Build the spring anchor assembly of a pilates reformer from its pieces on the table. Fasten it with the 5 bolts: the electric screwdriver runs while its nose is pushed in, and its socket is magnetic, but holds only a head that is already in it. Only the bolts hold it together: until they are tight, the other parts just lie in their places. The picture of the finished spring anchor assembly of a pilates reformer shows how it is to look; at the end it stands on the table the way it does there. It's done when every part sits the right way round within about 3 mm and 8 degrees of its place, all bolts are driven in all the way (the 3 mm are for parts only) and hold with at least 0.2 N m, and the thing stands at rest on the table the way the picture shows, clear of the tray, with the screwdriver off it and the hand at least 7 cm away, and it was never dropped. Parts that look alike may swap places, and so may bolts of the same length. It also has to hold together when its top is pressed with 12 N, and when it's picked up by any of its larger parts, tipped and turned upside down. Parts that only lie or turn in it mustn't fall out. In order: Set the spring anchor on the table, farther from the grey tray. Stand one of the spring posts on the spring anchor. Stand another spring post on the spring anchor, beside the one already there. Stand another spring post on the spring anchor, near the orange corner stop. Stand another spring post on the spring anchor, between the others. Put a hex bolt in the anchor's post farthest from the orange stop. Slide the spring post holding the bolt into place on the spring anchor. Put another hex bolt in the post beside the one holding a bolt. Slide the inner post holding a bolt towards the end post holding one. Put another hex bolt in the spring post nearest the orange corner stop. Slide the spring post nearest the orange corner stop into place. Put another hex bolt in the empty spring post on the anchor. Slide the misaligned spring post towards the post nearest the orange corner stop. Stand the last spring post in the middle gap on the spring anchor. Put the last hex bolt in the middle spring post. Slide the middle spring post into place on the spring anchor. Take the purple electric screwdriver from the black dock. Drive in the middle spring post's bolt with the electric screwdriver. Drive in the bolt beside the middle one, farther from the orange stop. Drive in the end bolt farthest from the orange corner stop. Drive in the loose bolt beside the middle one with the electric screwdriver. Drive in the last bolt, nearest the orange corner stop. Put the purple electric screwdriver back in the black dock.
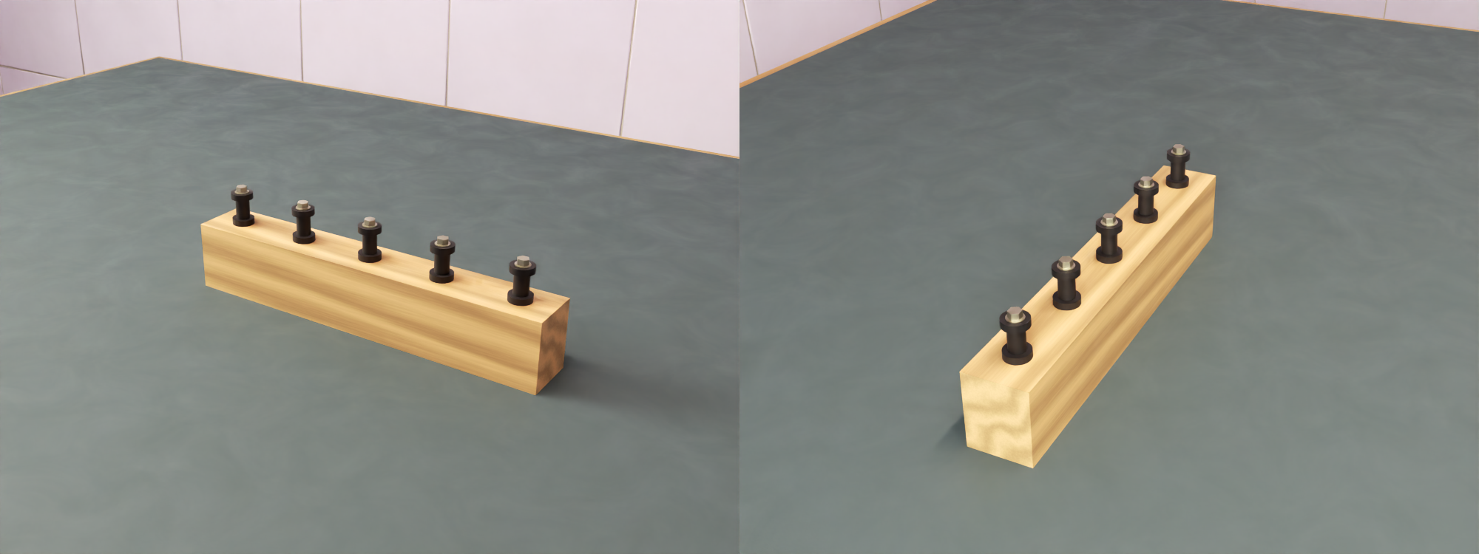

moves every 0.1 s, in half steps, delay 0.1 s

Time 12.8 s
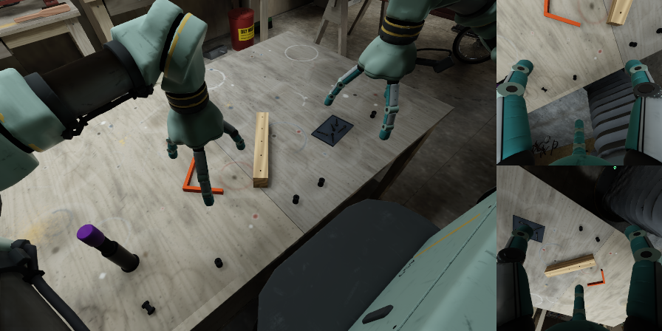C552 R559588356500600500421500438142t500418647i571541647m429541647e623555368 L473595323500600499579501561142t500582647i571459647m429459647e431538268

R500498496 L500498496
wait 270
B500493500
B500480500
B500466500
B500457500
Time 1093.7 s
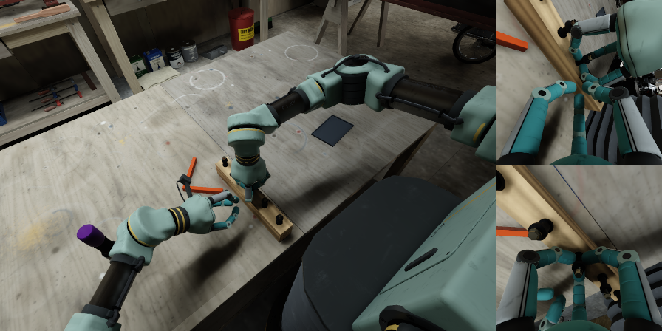C552 R492651343500600500584500445015t500483632i513507633m487507632e556581372 L481644328567553552541415533012t500514646i512493646m488493646e438602227

Ri505503500
Rm496502500
hold
hold
hold
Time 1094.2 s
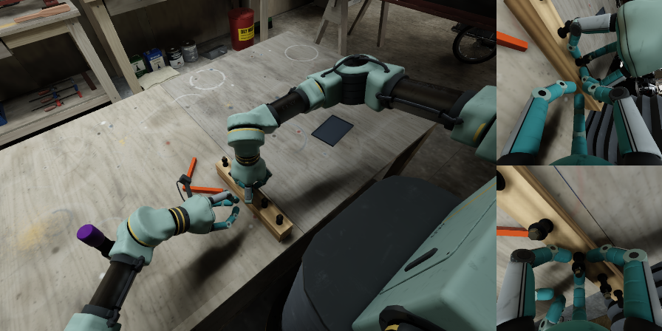C552 R492651343500600500584500445026t500479632i518510633m482511632e556581372 L481644328567553552541415533012t500514646i512493646m488493646e438602227

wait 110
R502494500 L500494498498500502500t500506500i505497500m495497500
R502488500 L492488494492498504500t500515500i513493500m487493500
R504476500 L480478489484496509500t500521500i519489500m481489500
R504460500 L459460481471490517500t500519500i518490500m482490500
R506444500 L439444474459486525500t500512500
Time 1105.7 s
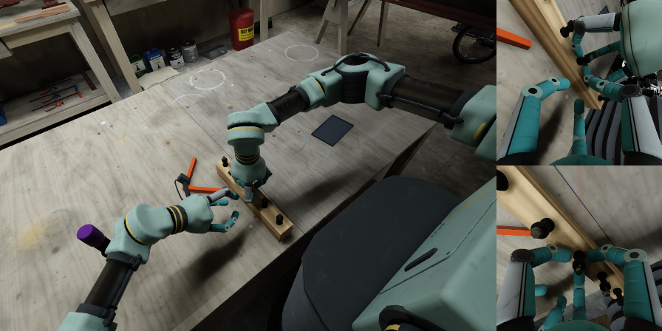C552 R492649343500600500584500445026t500479632i518510633m482511632e556581372 L479642327565557550543418537043t500531647i525485646m475486647e437600227

R506432500498498504500e506468512 L421426469447480532500
R510428504494492508500 L409414465441476538500
R518436511489480516500 L405408463439470542500
R527448521483466527500 L405404463440468546500
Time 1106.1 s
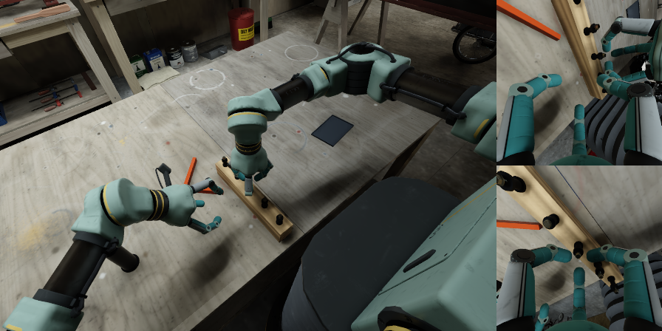C552 R493640344498600498585501447026t500479632i518510633m482511632e558576374 L467633322550578538550438561062t500539647i534481646m466481646e432587229

R537464529477452539500 L407406459440466548500
R545478534474442551500 L404410455442464550500
R549486536474438559500 L402414451448466550500
R549488538478436565500 L398420449454468546500
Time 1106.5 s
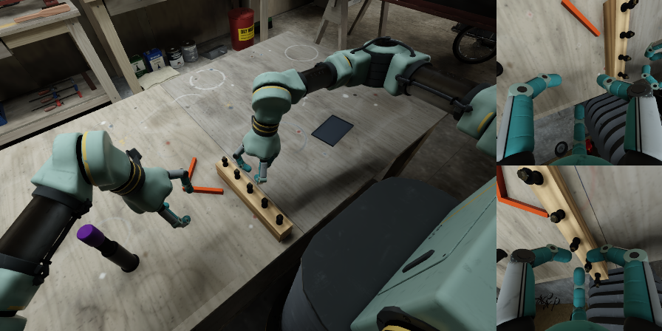C552 R498634348477596482594517472026t500479632i518510633m482511632e578580383 L449619314519597515547477585062t500539647i534481646m466481646e429566235

R549488538482438569500 L392428448465476537500
R549488538486440573500 L388440446475482527500
R549488538489444576500 L384450444485490517500
R549490538493448578500 L384460444
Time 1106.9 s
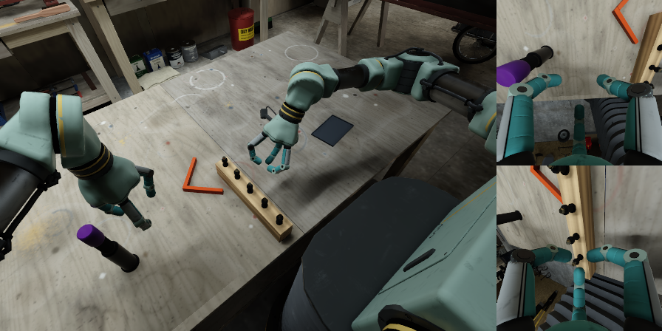C552 R504632352456583465589545496026t500479632i518510633m482511632e596587385 L434610307503600502539497592062t500539647i534481646m466481646e430556236

R547490538497452582500 L390466448
R547492538501456582500 L402472453
R545492536503464582500 L423480463
R541492535505470574500 L445486474
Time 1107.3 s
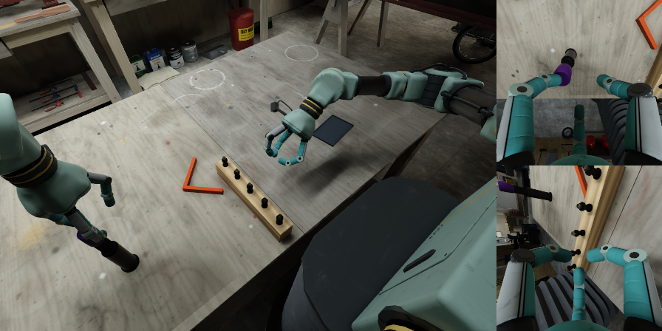C552 R512630358436556448557581517026t500479632i518510633m482511632e620599381 L415605299500600500538500592062t500539647i534481646m466481646e430552230

R533494527504478560500 L469492485
R523494519503486544500 L486494492
hold
R506496504500496514500
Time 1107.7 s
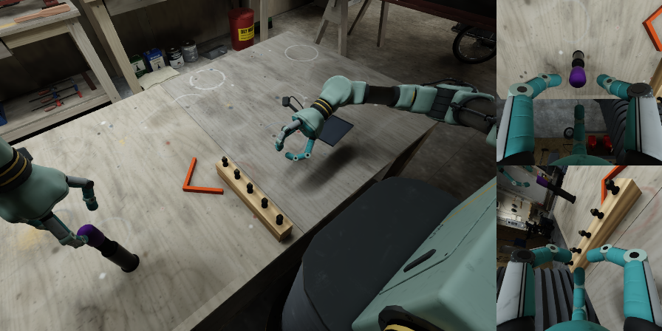C552 R516629362428539442532592522026t500479632i518510633m482511632e626606377 L411604297500600499538500592062t500539647i534481646m466481646e430551230

R504498500
hold
hold
hold
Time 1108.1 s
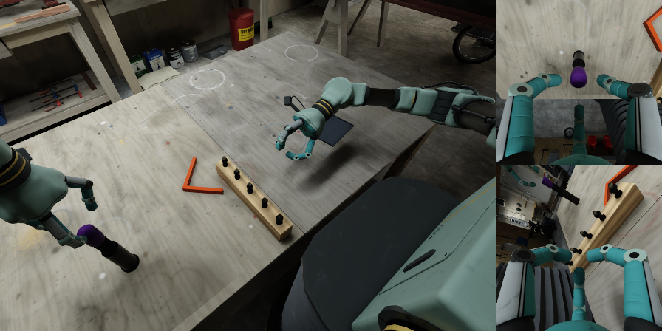C552 R516629362427537442529593523026t500479632i518510633m482511632e627607376 L411604297500600499538501592062t500539647i534481646m466481646e430551230

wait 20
Lt500501500
Lt500509502i507496502m493496502
Lt500522504i520488504m480488504
Lt500535501i531482501m469482501
Lt500533498i530483498m470483498
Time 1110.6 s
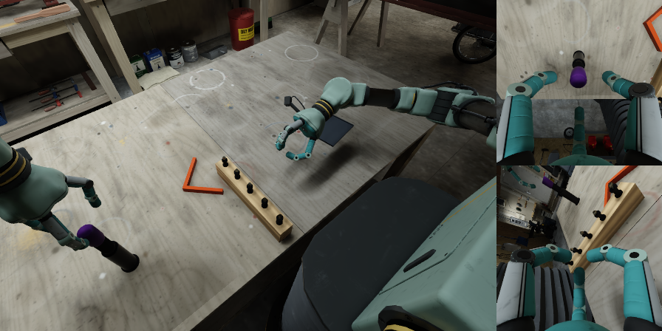C552 R516629362428537442529593523026t500479632i518510633m482511632e627607376 L411604297500600499538501592090t500554650i546474650m454474650e430551230

Lt500520497i520489496m480488496
Lt500510497
Lt500505499i503498499m497498499
hold
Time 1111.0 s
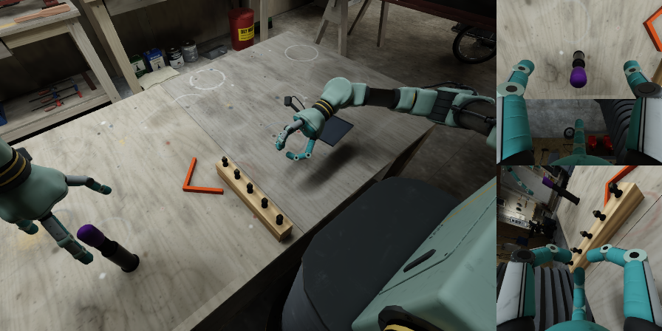C552 R516629362428537442529593523026t500479632i518510633m482511632e627607376 L411604297500600499538501592142t500581647i571460647m429459647e430551230

Lt500501500
Lt500499500
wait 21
Lt500499500i499500500m501500500
L502502498t500490500i492504500m508505500
L500510498t500488500i490506500m510506500
L500528498t500489500i490506500m509506500
